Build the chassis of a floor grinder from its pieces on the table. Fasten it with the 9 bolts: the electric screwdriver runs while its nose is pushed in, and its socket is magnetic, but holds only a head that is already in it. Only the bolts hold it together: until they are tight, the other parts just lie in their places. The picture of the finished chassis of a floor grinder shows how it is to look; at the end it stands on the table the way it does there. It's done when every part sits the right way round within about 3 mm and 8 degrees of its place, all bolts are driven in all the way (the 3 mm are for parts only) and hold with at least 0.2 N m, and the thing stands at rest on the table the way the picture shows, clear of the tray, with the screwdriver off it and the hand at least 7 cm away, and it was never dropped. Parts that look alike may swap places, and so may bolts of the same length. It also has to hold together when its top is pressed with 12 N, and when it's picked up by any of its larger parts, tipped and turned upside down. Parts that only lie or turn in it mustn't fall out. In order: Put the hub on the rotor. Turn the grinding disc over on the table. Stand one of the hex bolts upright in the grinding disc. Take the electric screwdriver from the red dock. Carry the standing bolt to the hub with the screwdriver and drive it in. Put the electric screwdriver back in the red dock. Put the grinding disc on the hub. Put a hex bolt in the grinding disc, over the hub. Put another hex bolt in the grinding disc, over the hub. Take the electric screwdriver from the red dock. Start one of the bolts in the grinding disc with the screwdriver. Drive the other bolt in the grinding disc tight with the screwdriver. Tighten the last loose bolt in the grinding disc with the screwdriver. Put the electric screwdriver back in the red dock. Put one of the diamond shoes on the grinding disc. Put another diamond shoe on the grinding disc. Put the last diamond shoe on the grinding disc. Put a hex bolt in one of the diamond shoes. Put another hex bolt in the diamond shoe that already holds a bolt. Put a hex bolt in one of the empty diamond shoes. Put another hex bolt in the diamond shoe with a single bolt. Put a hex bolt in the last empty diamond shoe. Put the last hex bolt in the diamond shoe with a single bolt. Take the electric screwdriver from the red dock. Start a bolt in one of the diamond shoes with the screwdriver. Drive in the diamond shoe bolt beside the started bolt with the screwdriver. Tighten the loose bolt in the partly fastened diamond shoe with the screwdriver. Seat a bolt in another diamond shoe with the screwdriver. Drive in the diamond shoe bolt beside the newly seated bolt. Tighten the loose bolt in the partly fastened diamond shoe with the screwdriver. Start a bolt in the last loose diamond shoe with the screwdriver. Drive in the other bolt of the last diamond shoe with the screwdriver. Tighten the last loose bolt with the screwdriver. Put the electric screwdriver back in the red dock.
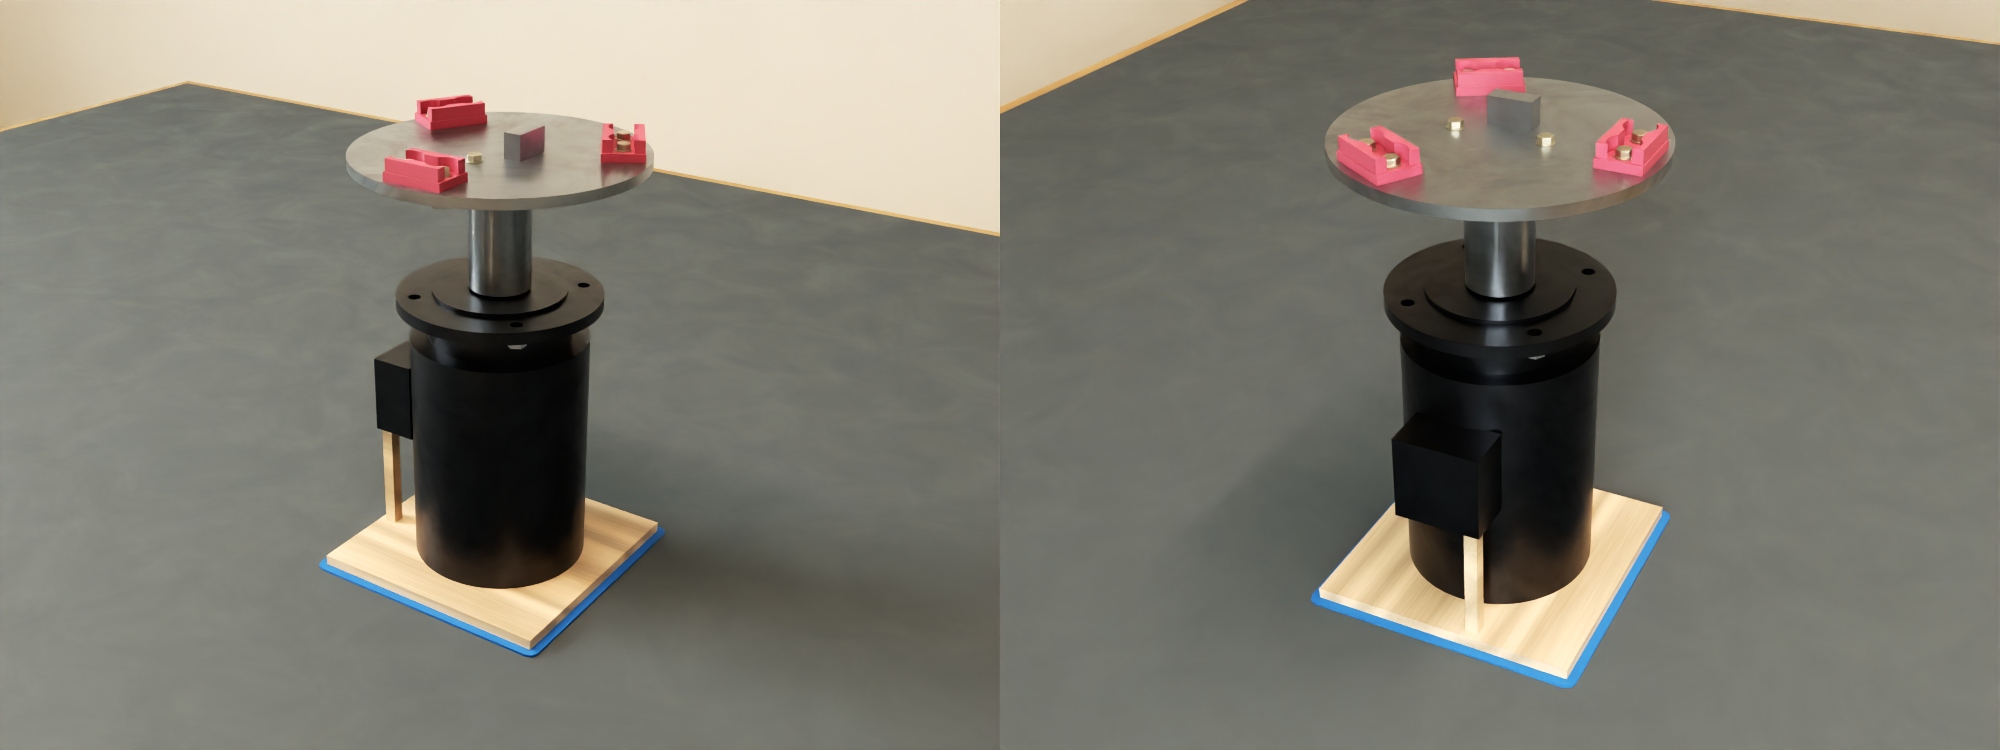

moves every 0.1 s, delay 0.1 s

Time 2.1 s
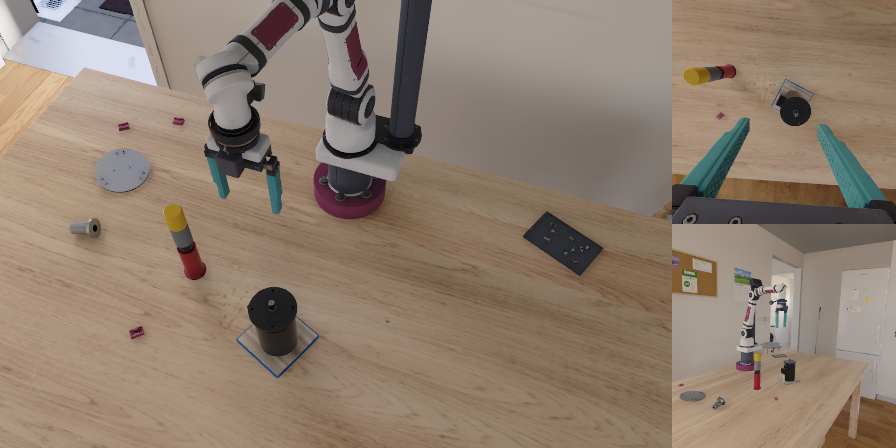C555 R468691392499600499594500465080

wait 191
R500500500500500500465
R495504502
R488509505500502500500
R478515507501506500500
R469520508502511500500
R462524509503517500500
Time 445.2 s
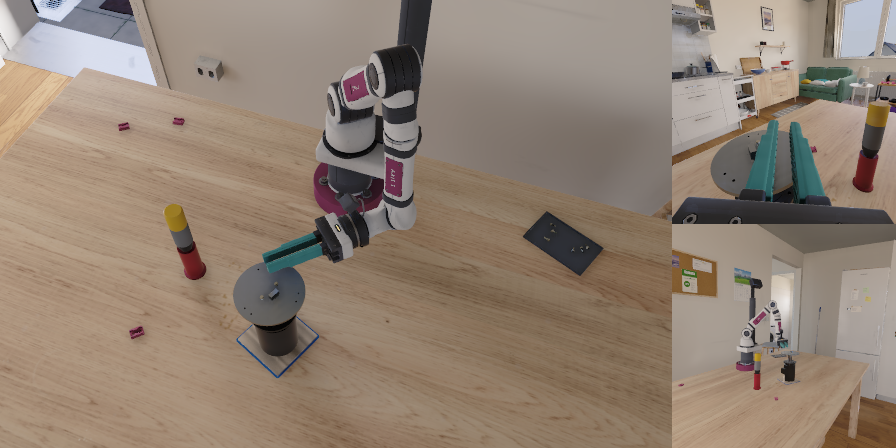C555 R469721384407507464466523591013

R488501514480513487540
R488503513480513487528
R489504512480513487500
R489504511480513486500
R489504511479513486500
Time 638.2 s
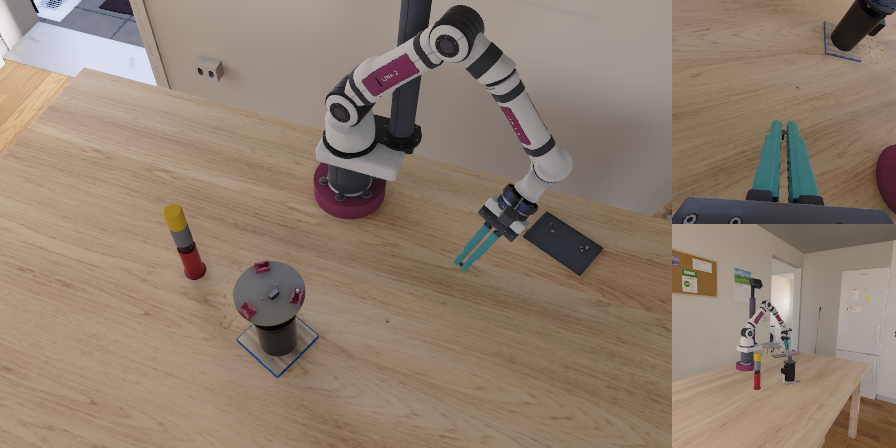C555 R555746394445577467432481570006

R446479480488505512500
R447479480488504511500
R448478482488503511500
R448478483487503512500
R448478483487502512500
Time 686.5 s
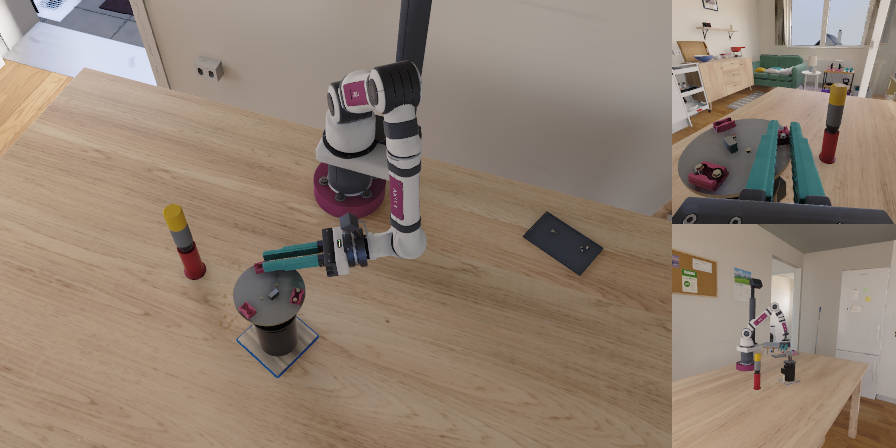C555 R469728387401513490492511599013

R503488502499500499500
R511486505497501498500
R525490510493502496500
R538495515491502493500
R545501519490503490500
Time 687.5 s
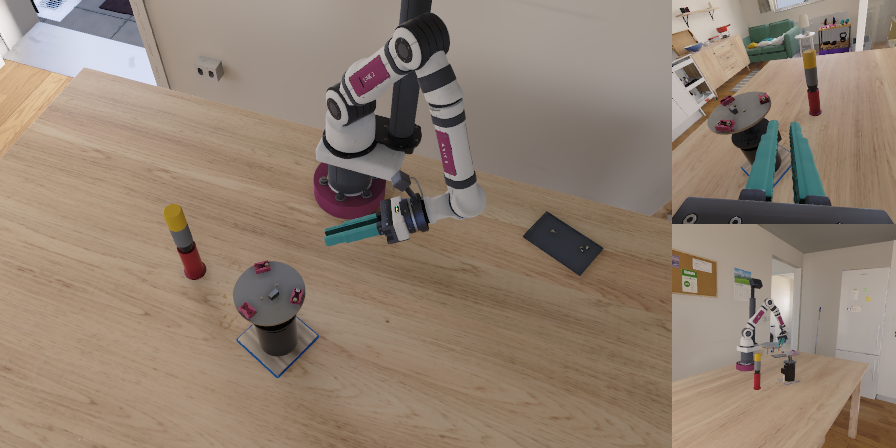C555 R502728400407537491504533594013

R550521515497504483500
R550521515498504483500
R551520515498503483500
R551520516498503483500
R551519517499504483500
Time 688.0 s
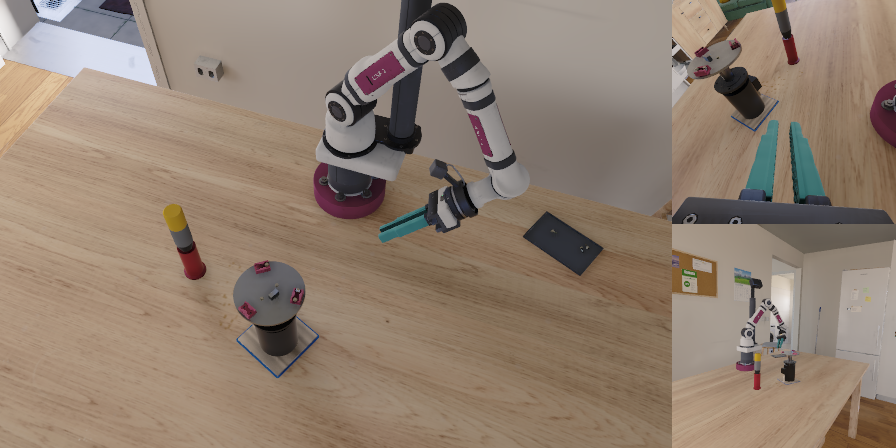C555 R528738409421560492518535592013

R551519517500504483500
R552519516500503483500
R553519516500503483500
R553519516500503483500
R553519516501502483500
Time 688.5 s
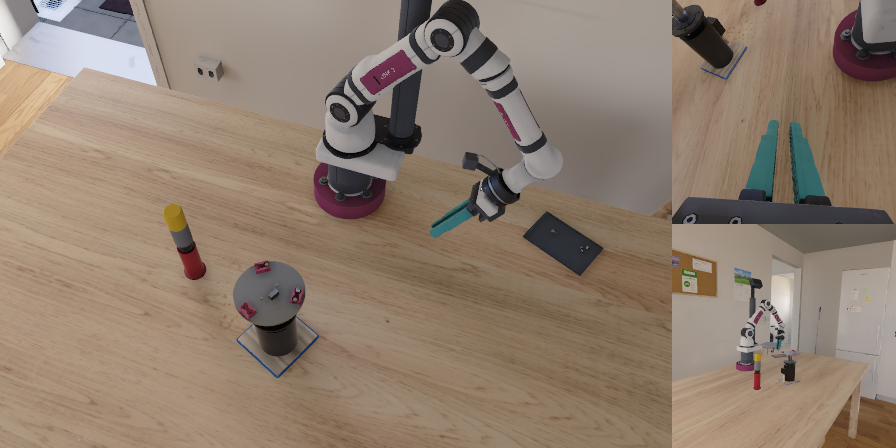C555 R555748417440580495532529590013

R553518516501502483500
R552519517501503483500
R552519517502503483500
R552519517502503484500
R553518517502502484500
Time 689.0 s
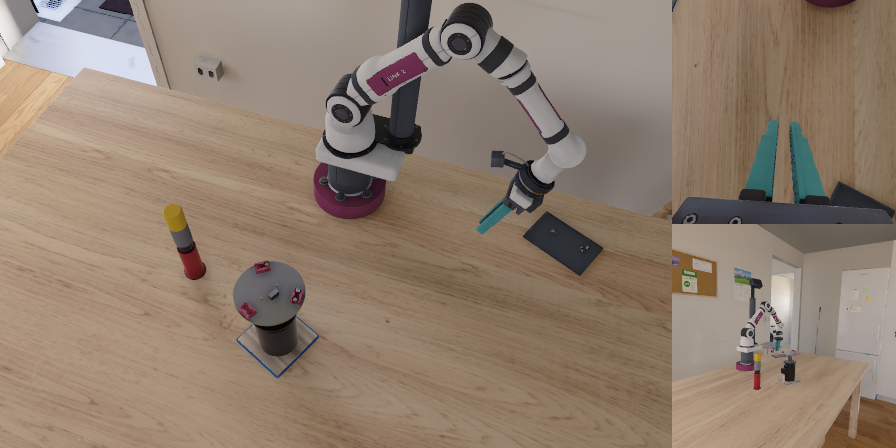C555 R579757426461592498541519589013

R553518517502502484500
R553518516502502483500
R552518515501502484500
R550517515501502484500
R544518514501501486500
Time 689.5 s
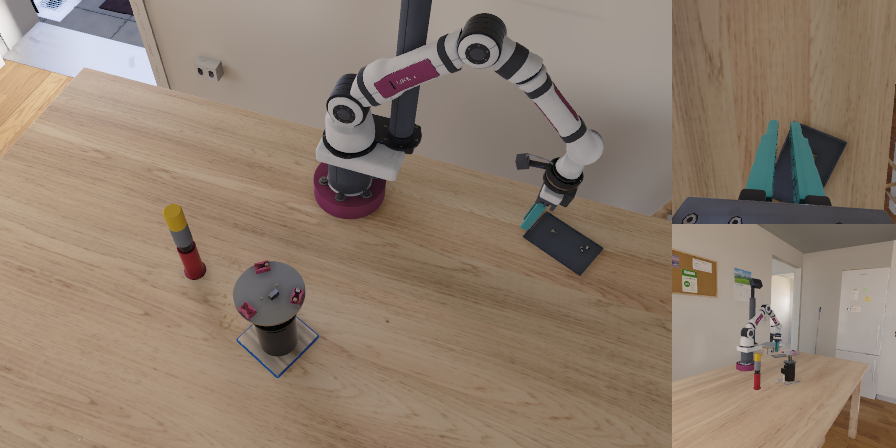C555 R609767435488599502547504588013

R535519511501501488500
R524519507501501491500
R512518504
R505514502
R501508501
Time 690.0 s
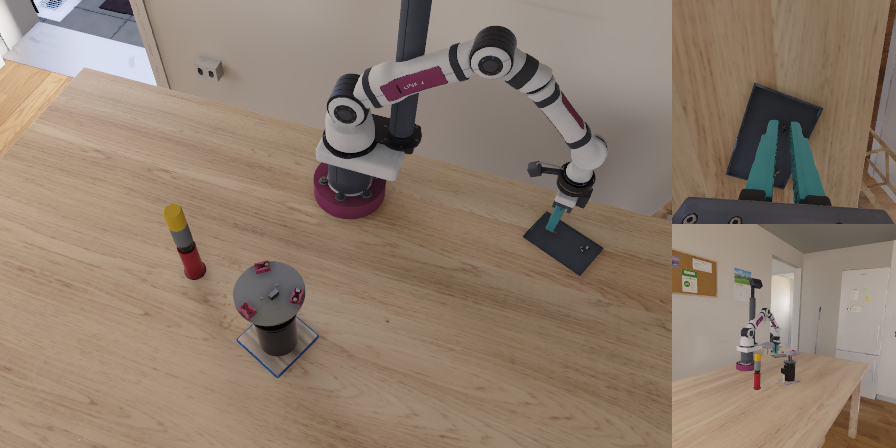C555 R622776440502600503548496587013

hold
R500500500
hold
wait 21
R500501500
R500504500
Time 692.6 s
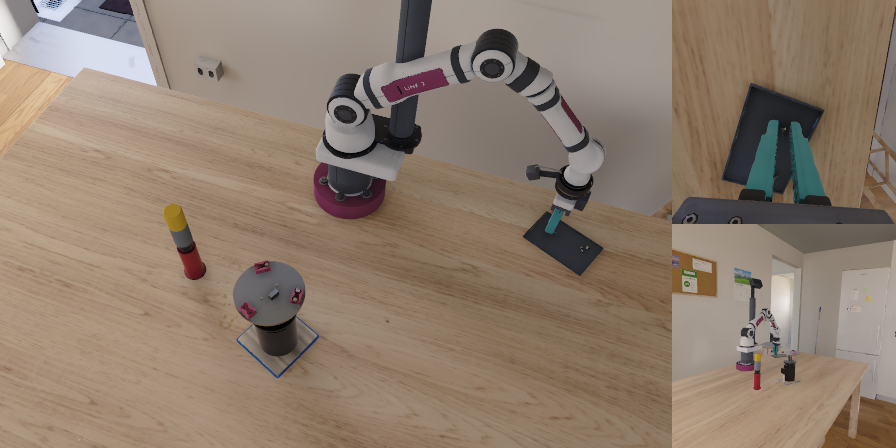C555 R623778440503600504548495587013

R500507500
R500507500
R500506500
R501504500
hold
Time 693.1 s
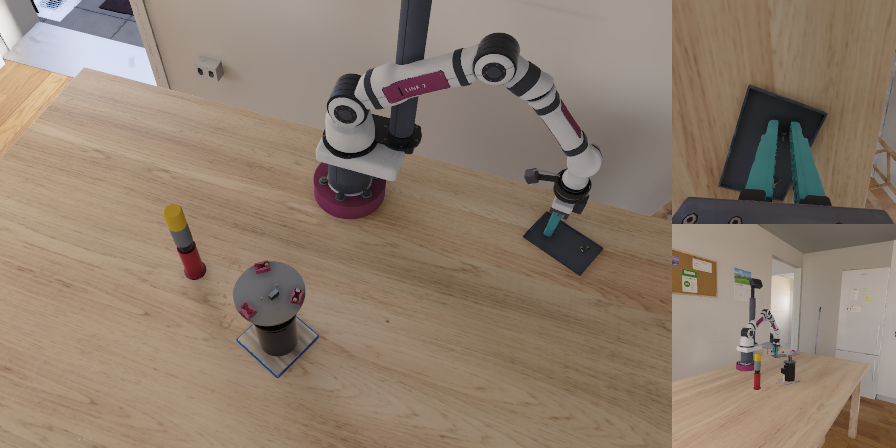C555 R623781440503600504548495587013

hold
R500500500500500500487
hold
hold
hold
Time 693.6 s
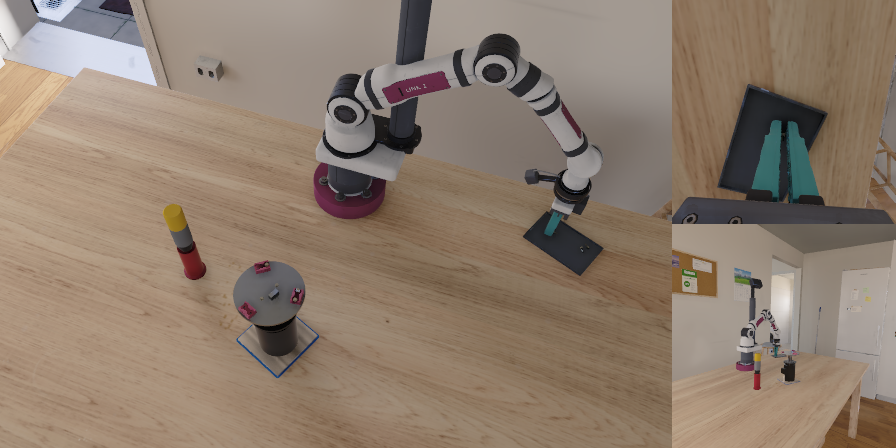C555 R623781440503600504548495587006

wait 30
R500499500
R500496500
R498489500500499500500
R496483499500499501500
R485478493500497505500
R473476485500494510500
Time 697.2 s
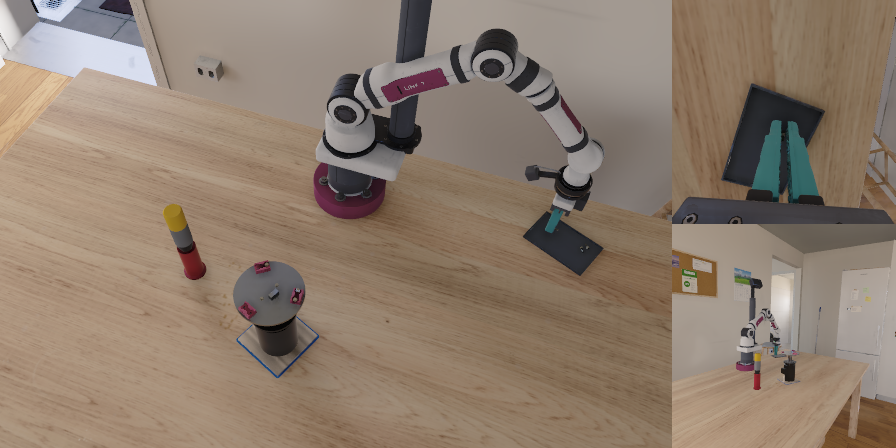C555 R622776440502600503547496588006

R462478479500493514500
R456480475500494516500
R453481473500495516500
R453482473500496516500
R453483474500498515500
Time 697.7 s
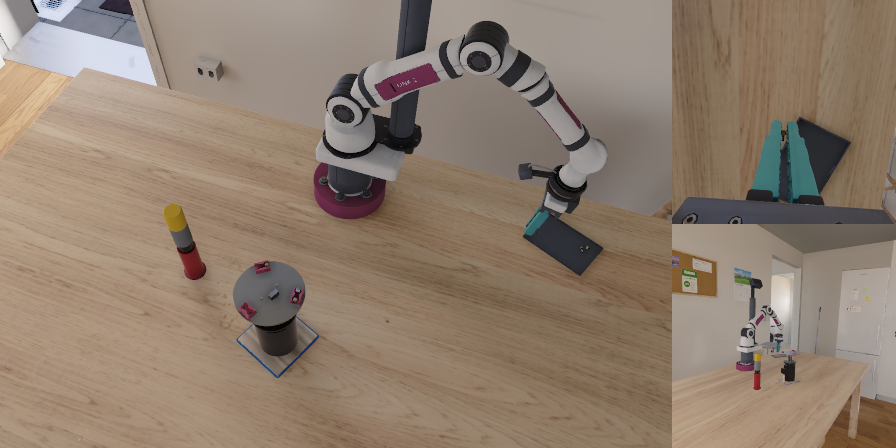C555 R601765427480598503538505593006

R453483475501500514500
R452483476501501513500
R451483477501502513500
R451482477501503513500
R451482479501503512500
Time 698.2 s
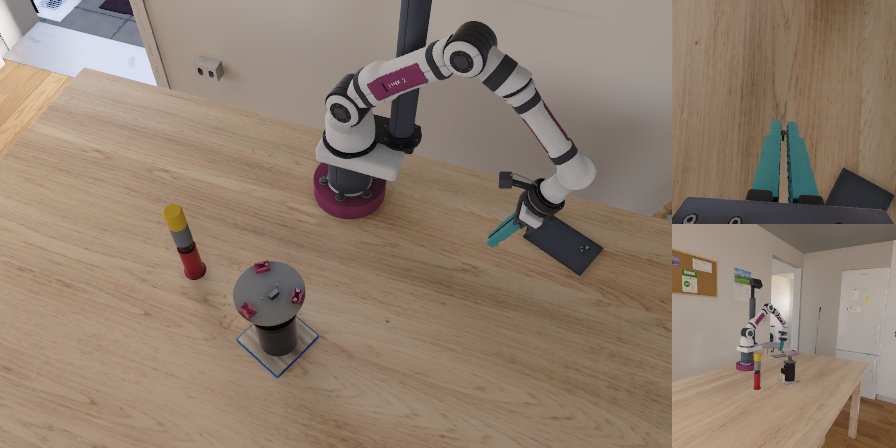C555 R576755415459591505537511592006

R451482480501503511500
R451482482501503511500
R451481482500503511500
R450480483500502510500
R450480484500500510500
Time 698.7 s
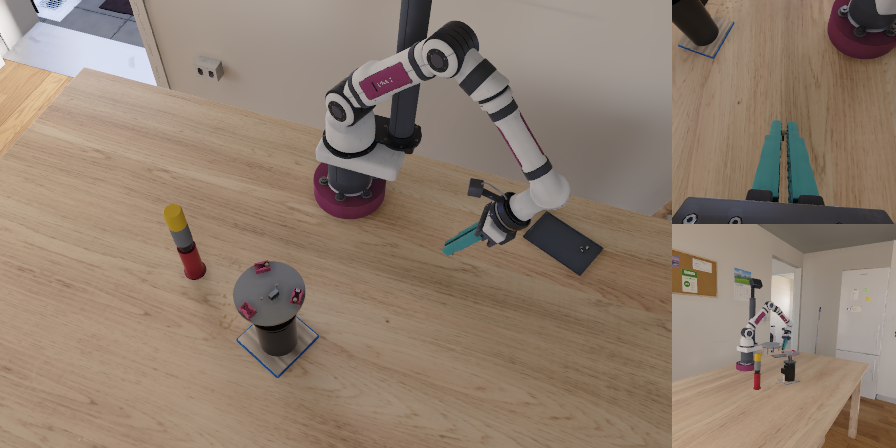C555 R553747405446584509540516590006

R450481485500499510500
R450480487500498510500
R450479489501498510500
R450478490501498510500
R449478490501499511500
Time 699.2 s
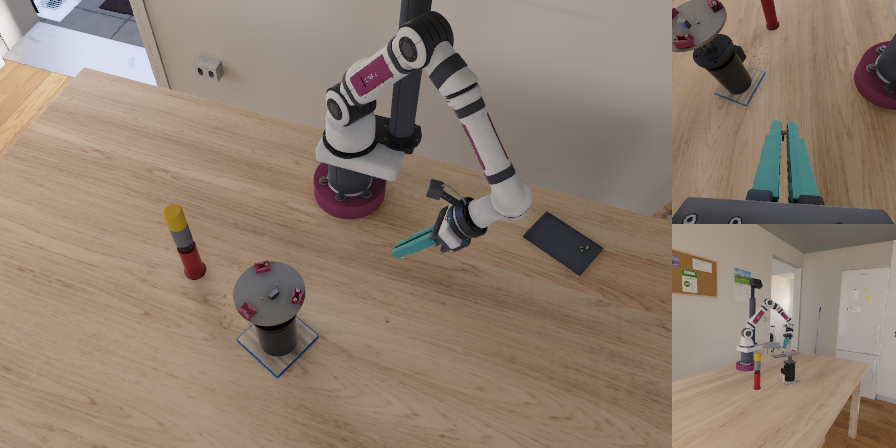C555 R524735397433574509535521591006

R448478490501499512500
R448479491502500513500
R448480493505500514500
R448481492507500515500
R447483492510500516500
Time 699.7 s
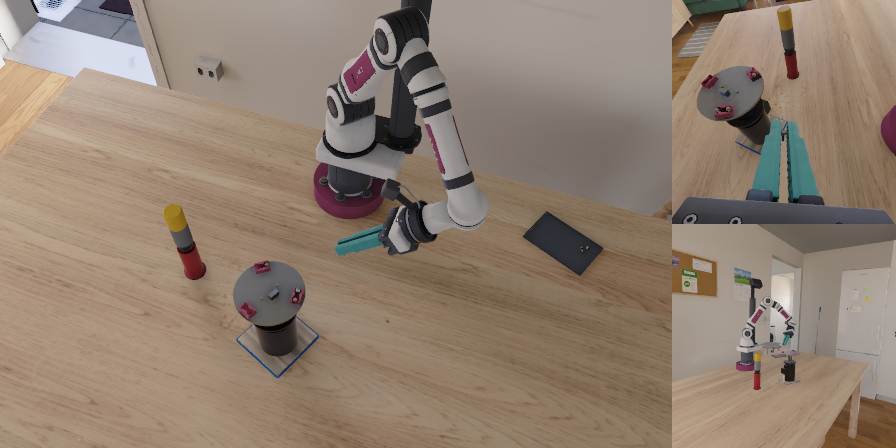C555 R497724392420558512531523592006

R447487491512500517500
R448493491515499518500
R452499491517499517500
R461507492516499514500
R472513494512499510500
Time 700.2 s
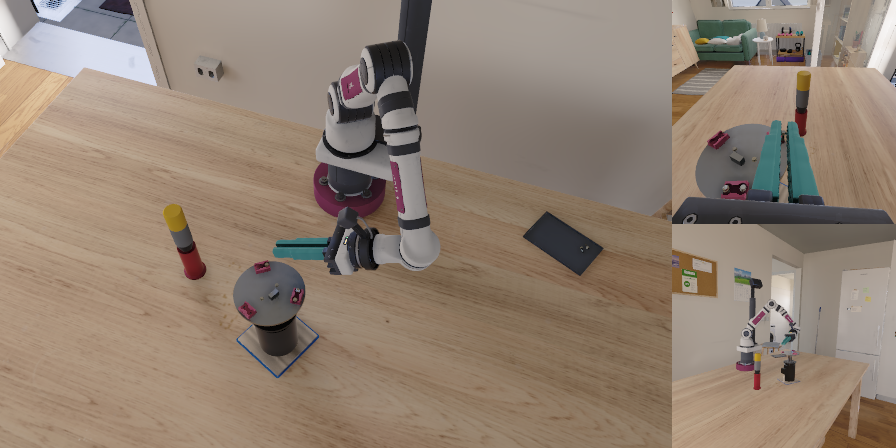C555 R471720388407529524527507596006

R485516497507498505500
R494515498
R499510499501499500500
R500504500
hold
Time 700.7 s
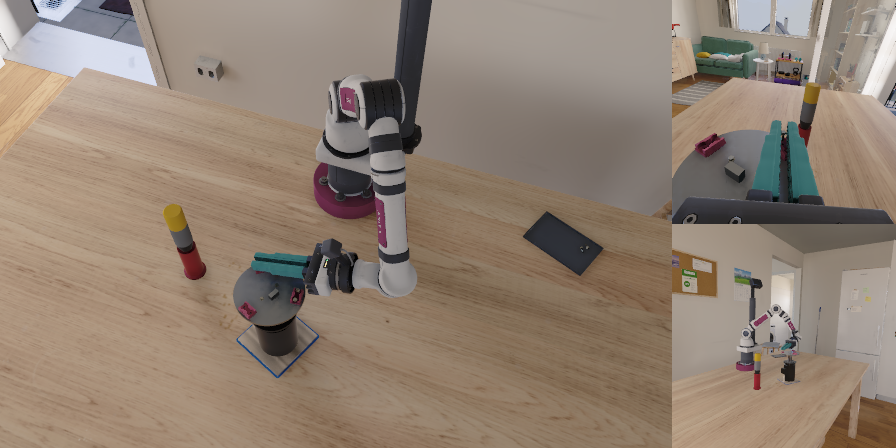C555 R465726387405520524525500597006

hold
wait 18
R500502500
R500503500
R500503500
R500502500
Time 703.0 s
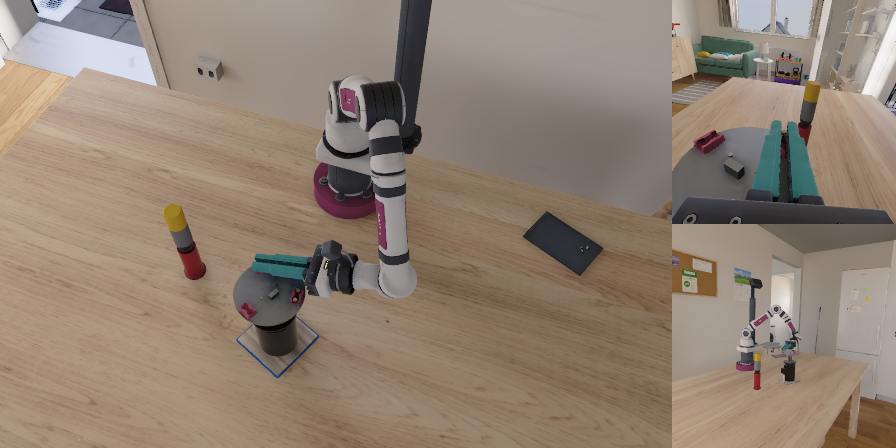C555 R465727387405520524525500597006

R500502500
R500502500
hold
hold
hold
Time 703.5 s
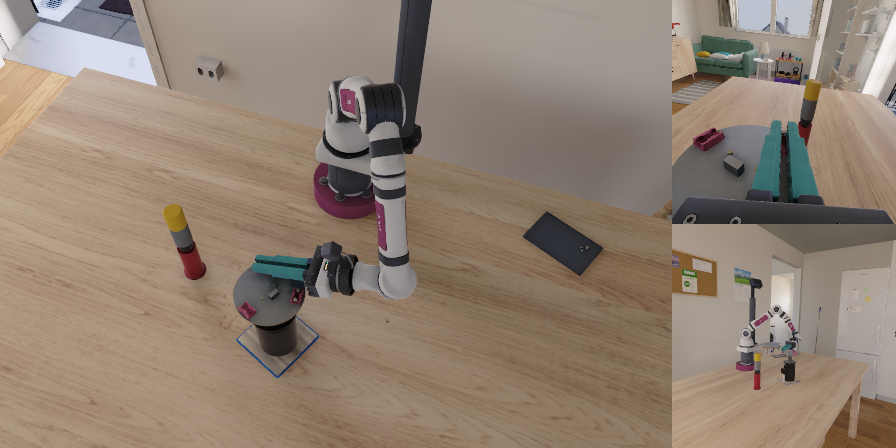C555 R465728387405520524525500597006

hold
hold
hold
hold
hold
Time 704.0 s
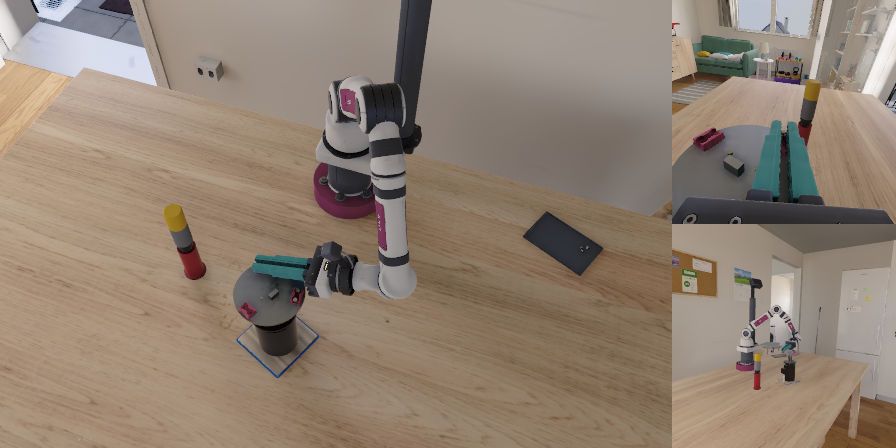C555 R465728387405520524525500597006

hold
hold
hold
hold
hold
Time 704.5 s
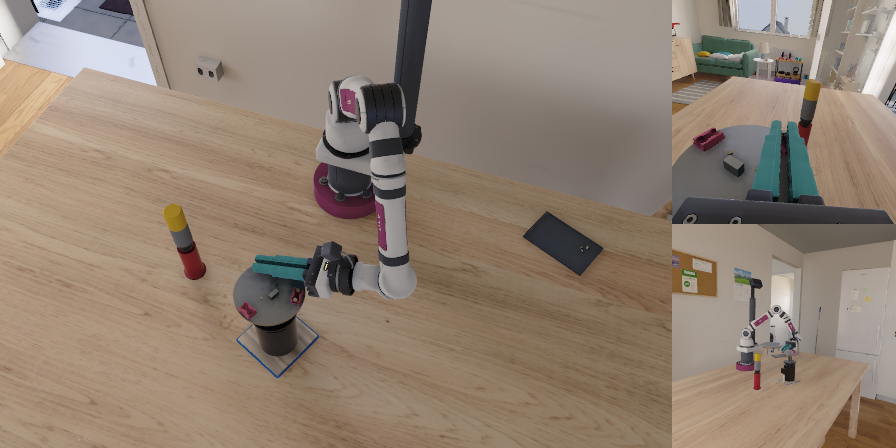C555 R465728387405520524525500597006

hold
hold
hold
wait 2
R501500500
hold
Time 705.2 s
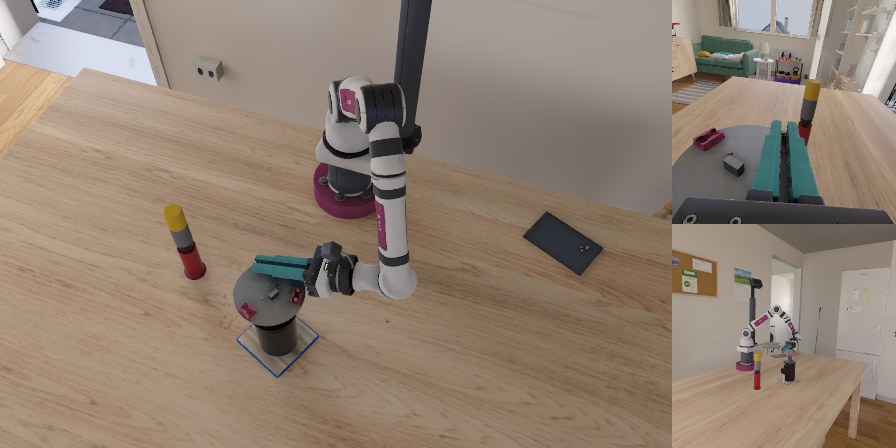C555 R465728387405520524525500597006

R500501500
R500501500500500500514
R500500500500500500507
hold
hold
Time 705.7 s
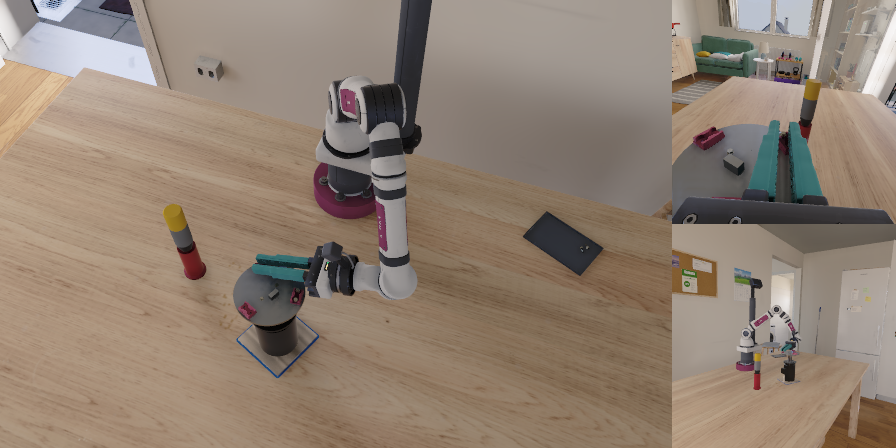C555 R465728387405520524525500597013

hold
hold
hold
hold
hold
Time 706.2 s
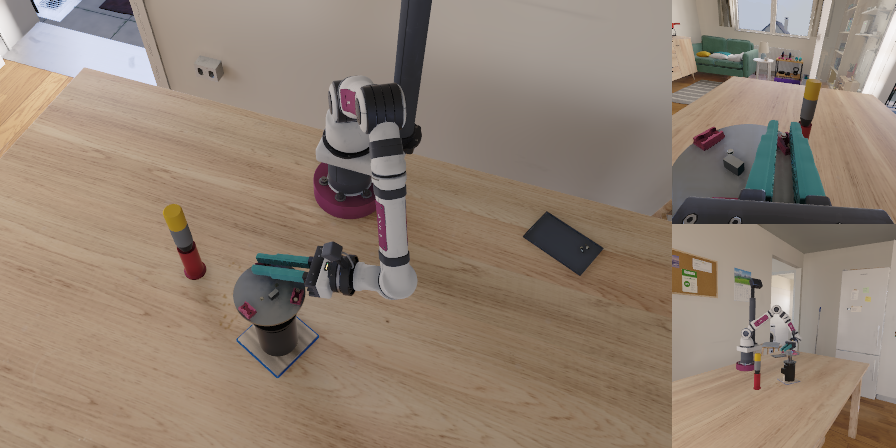C555 R465728387405520524525500597013

hold
hold
hold
hold
hold
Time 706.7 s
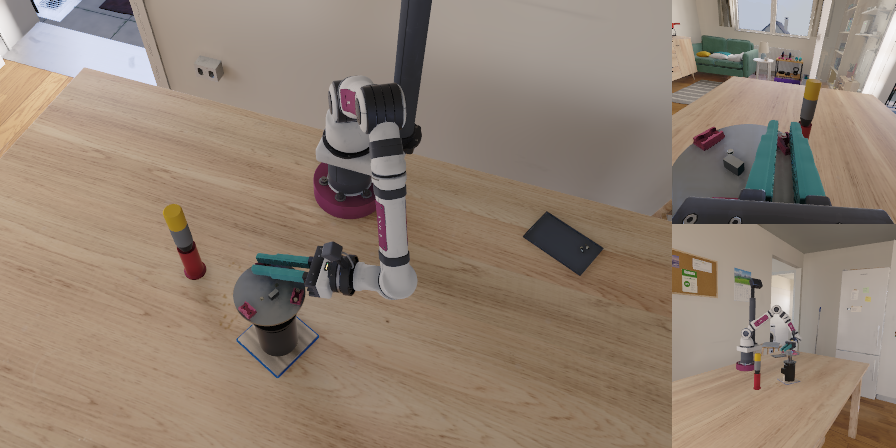C555 R465728387405520524525500597013

hold
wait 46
R500498499
R501493500
R503487501
R512484503502499499500
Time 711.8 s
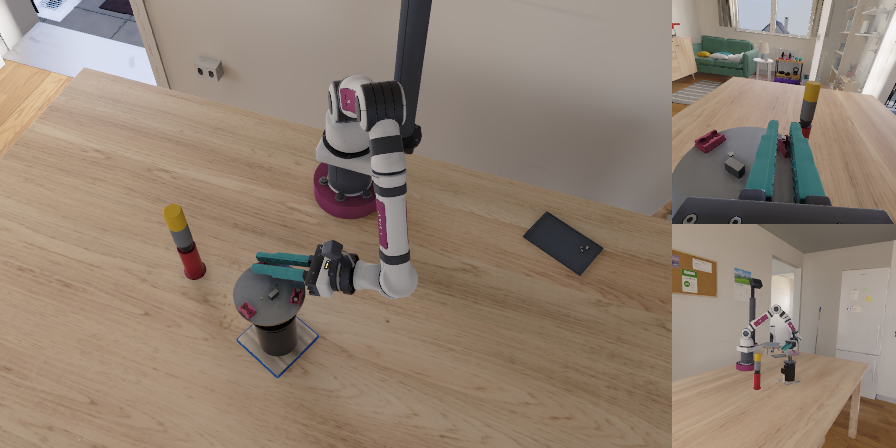C555 R466725387405520524525500597013

R527484506505498498500
R539488510507496497497
R546494513509495496507
R550499514511495494500
R551504514512494493500
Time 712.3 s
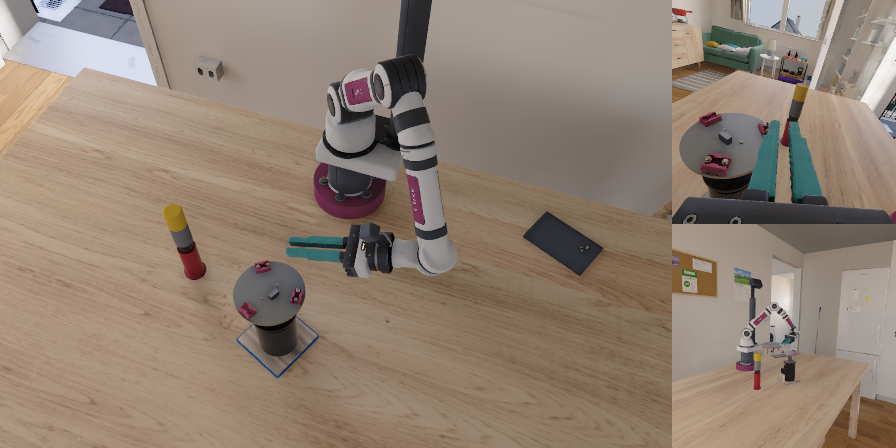C555 R486720392405524519516486598010

R551508513513494492500
R551512512514493491500
R551515511514493490500
R550517510514492489500
R549518510514491489500
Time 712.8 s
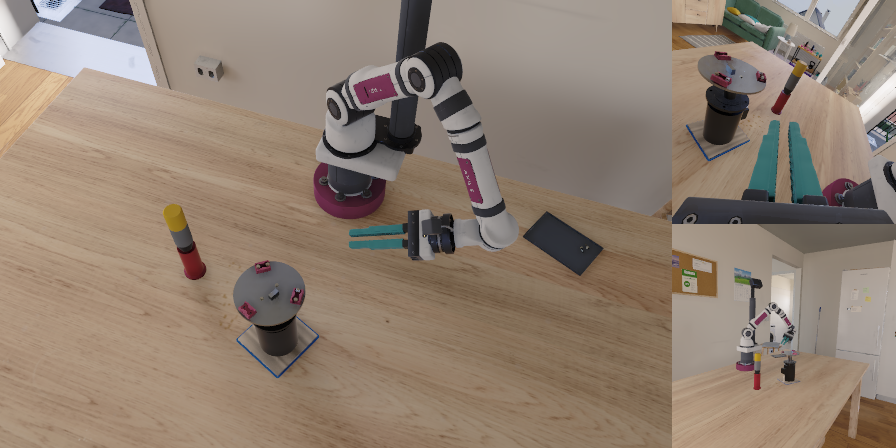C555 R510725398406533513500464593010

R549518510514491489500
R550518510514490488500
R551519510513489488500
R550519510512489488500
R550519510512488488500
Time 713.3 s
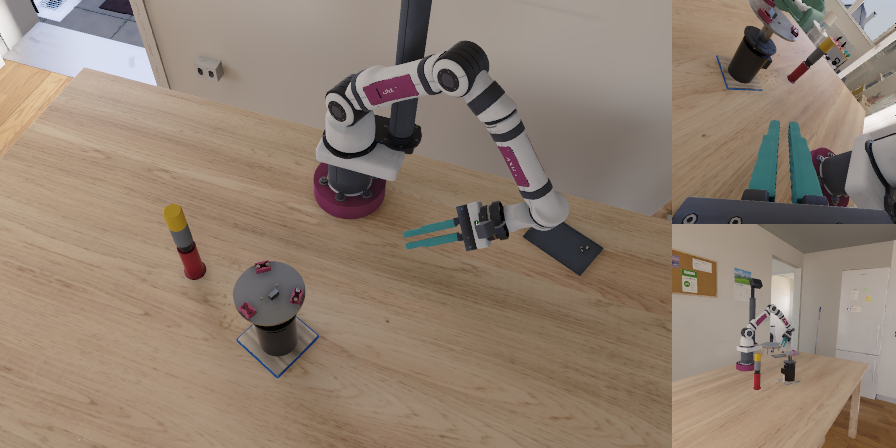C555 R536735403412548506475445580010

R550519510512487488500
R551520510512486488500
R552520511512486487500
R552519511511486487500
R552519511511485487500
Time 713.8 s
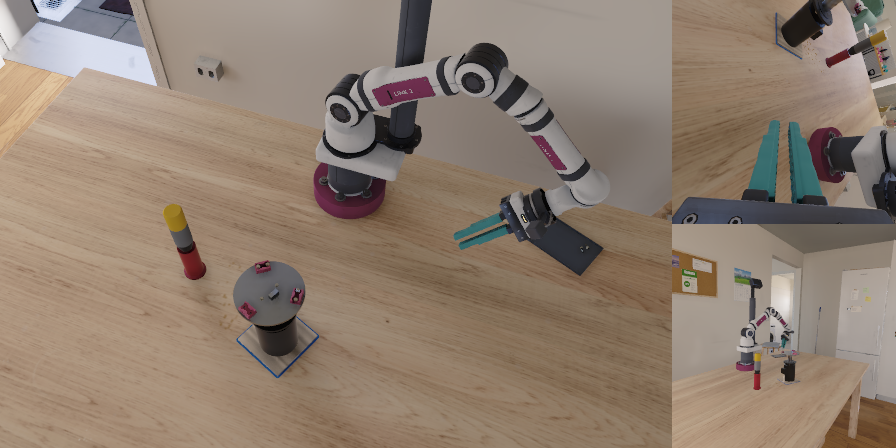C555 R566746409424565497444438554010

R552519511510485487500
R552518511510485487500
R553518511509485487500
R553519511509484487500
R553518512509484487500
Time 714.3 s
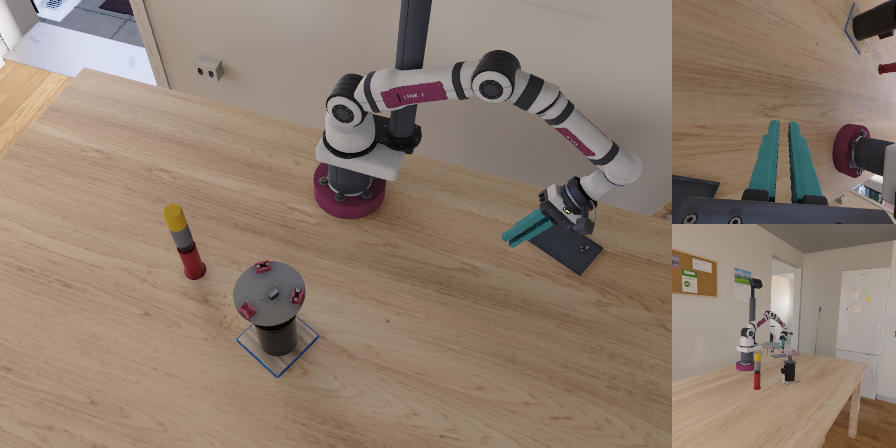C555 R590754415439579491422444528010

R553518512508484487500
R553519512508484486500
R553519512508483485500
R554519512507482485500
R554519512506481484500
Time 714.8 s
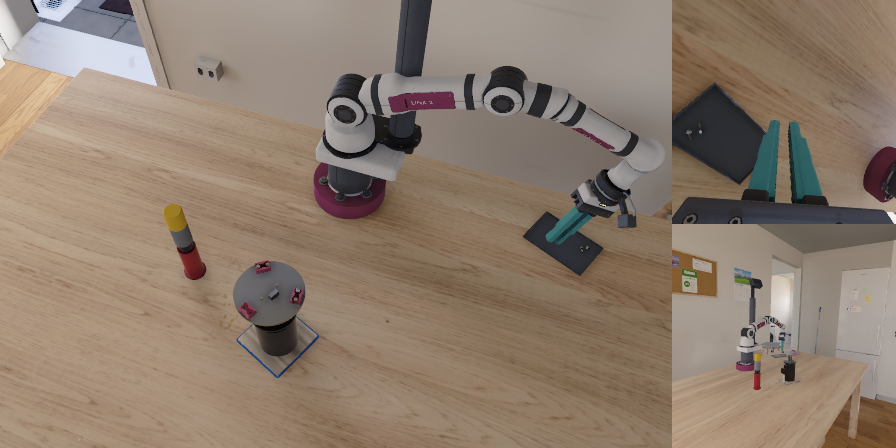C555 R617763422461592489408461495010

R552519512505481484500
R546518510504483485500
R538518508503486487500
R528518504502490490500
R515516500501495494500
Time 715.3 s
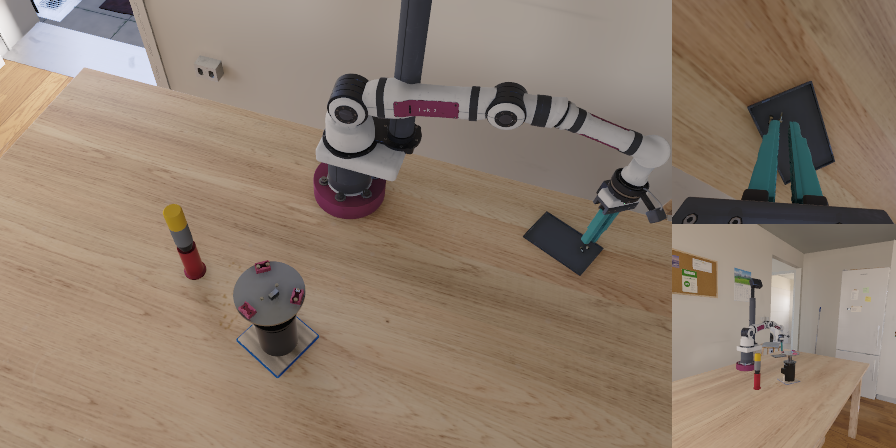C555 R641774428487599489408484464010

R505513499
hold
hold
R501500499
hold
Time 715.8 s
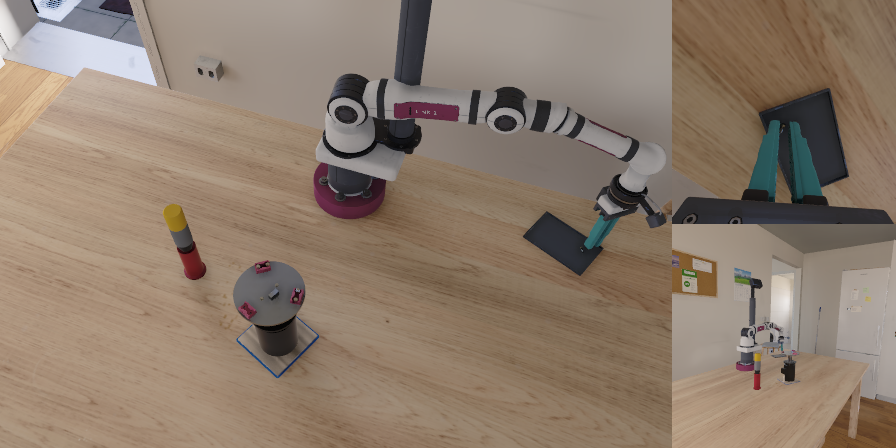C555 R642777427490599489408487463010

hold
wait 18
R500503499
R500507499500499500500
R500508499
R500506499
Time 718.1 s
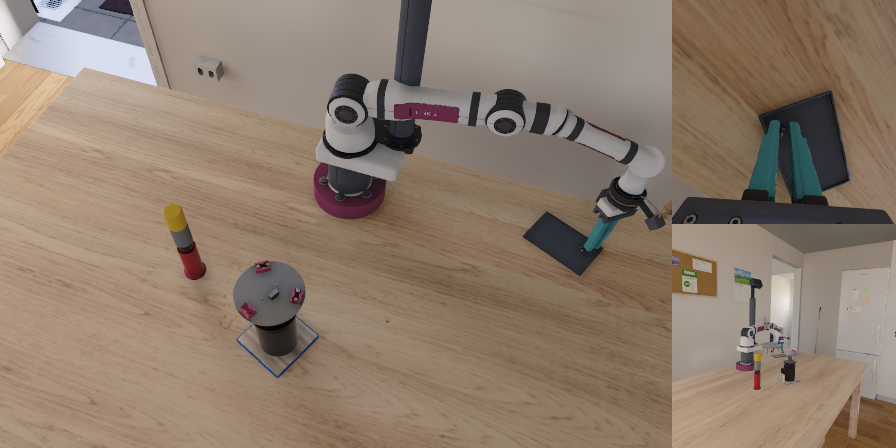C555 R642779427490599489408487462010

R500504499
R500503499
hold
R500501500
R500500500500500500490
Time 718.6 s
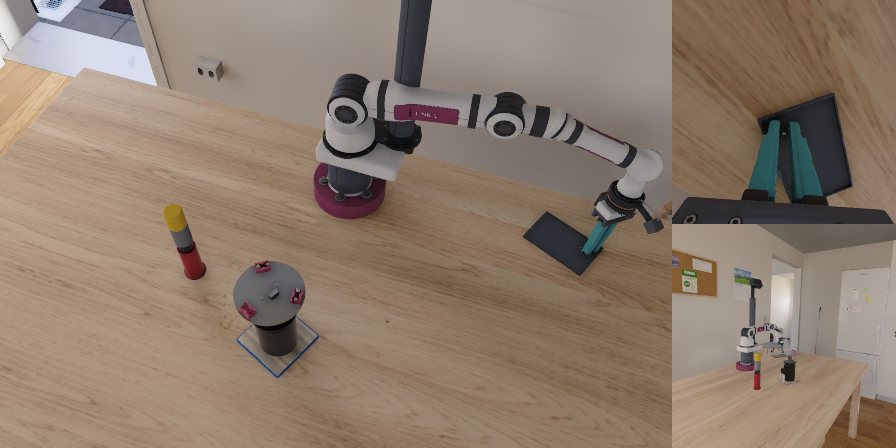C555 R642781427490599489408487462010

hold
hold
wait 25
R500499500
R500497500
R499491500
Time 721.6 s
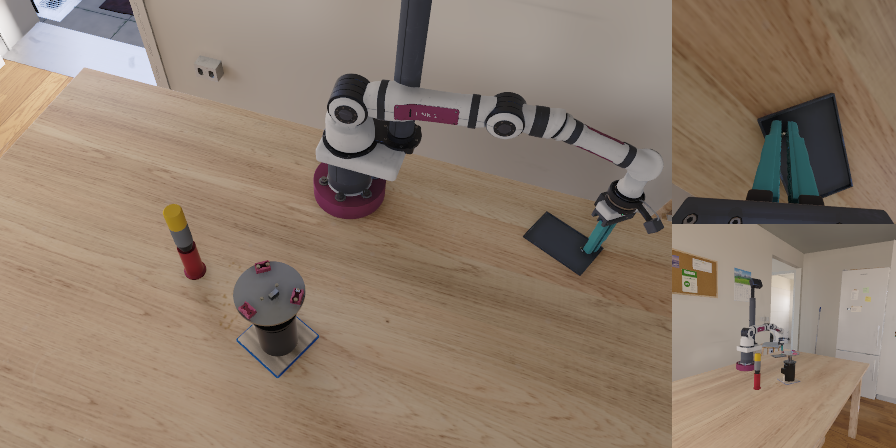C555 R642781427490599489408487462006

R496485499499501501500
R485479495498504505500
R470477490496507510500
R457477485494510513500
R450478483492511515500
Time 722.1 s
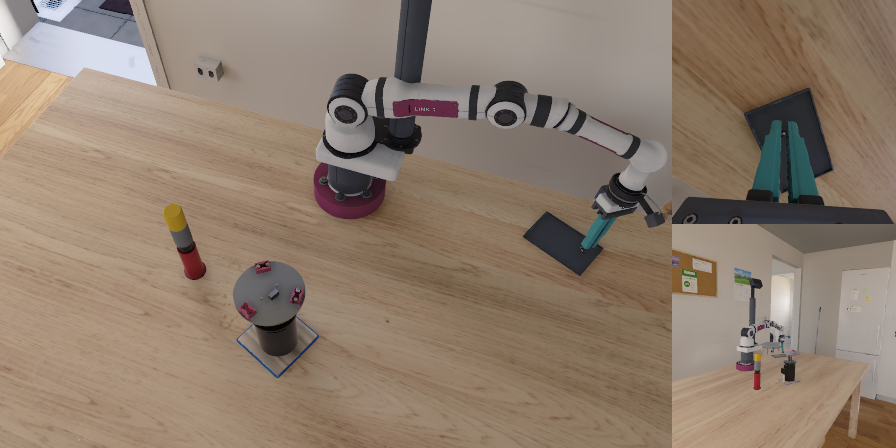C555 R636772424484598487407480467006

R446478482491512515500
R445479481491512515500
R445479481491511515500
R446478481490511515500
R447478481490511514500
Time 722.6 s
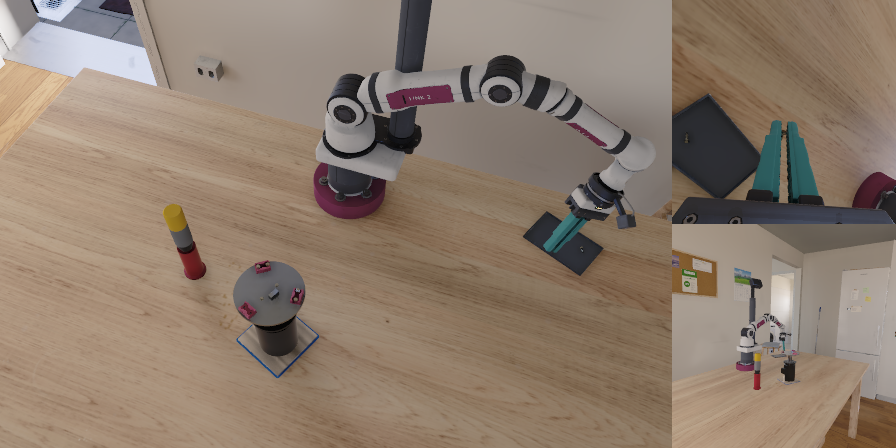C555 R606760413456587478412454493006

R447479481490511513500
R447480480489510512500
R447480480489510512500
R448479480488510511500
R449479480488509511500
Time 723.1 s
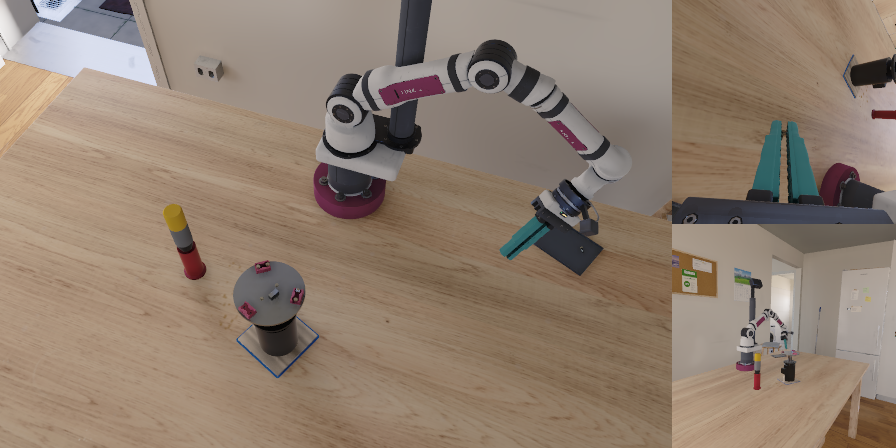C555 R582750404438573473422440516006

R449479479488508511500
R449479478487508510500
R449478479487508509500
R449478479486508509500
R450479479486507509500
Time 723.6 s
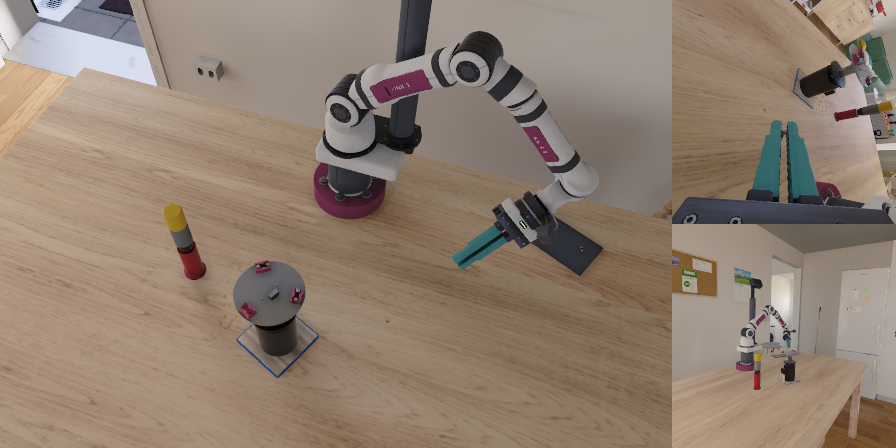C555 R552738391422554470438435544006

R450480479487507509500
R449481480487506508500
R449483480486506507500
R449483481485505507500
R449482481485505508500
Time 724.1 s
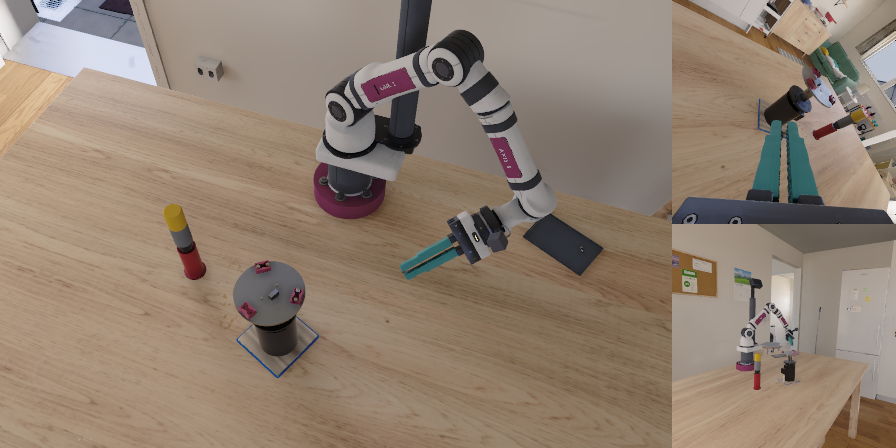C555 R528729381413538469451441564006

R450482482486504508500
R450483482486504507500
R449484483485503507500
R448486483485503506500
R448490484486503504500
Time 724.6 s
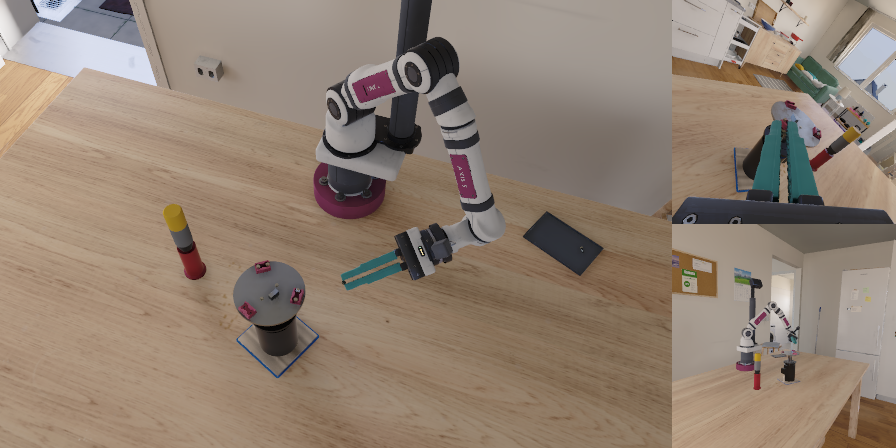C555 R499719370407518468464456582006

R447494486488503503500
R448499489489503501500
R449504491490504499500
R457510494492503499500
R467516496494503499500
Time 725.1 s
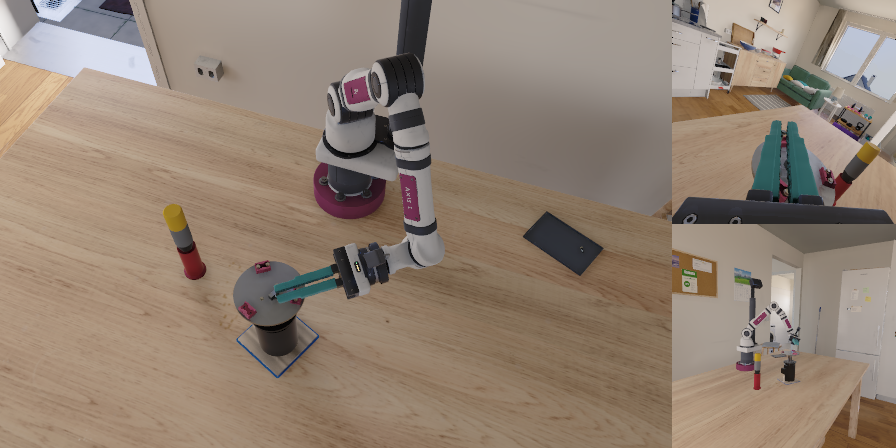C555 R472718364404510472471474592006

R479519498496502499500
R490518499
R497513500500500499500
R500506500
hold
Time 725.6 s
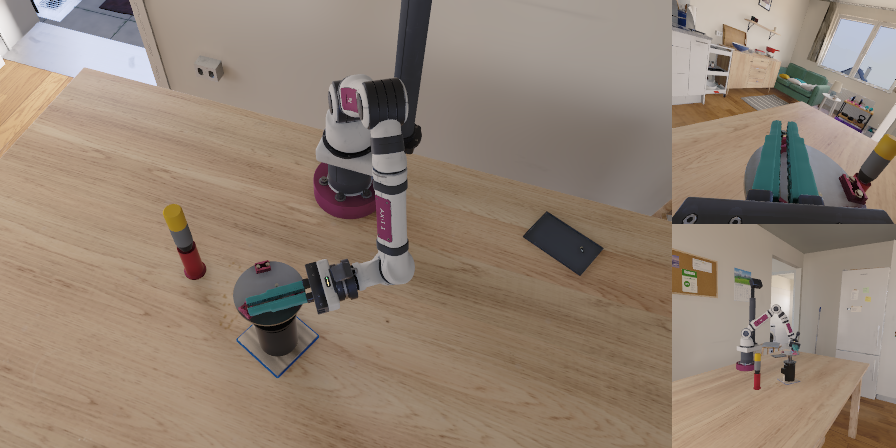C555 R464725363404510474472478594006

hold
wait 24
R500501500
R500503500
R500503500
R500503500
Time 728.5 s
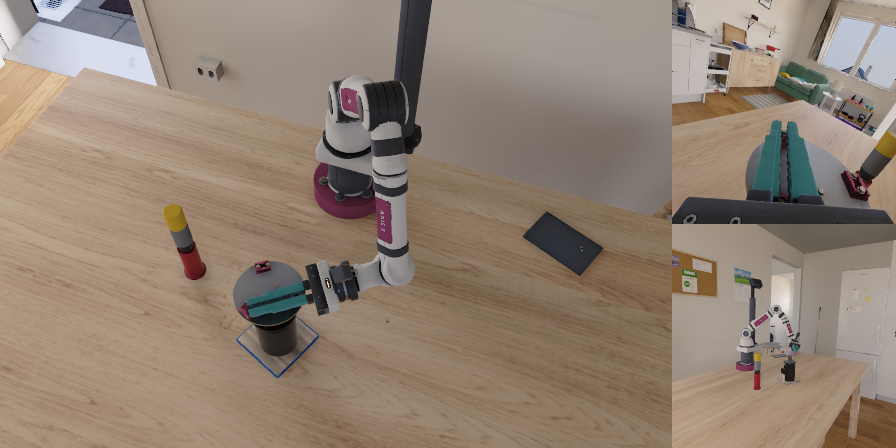C555 R464727363404510474472478594006

hold
R499502500
hold
R500501500
hold
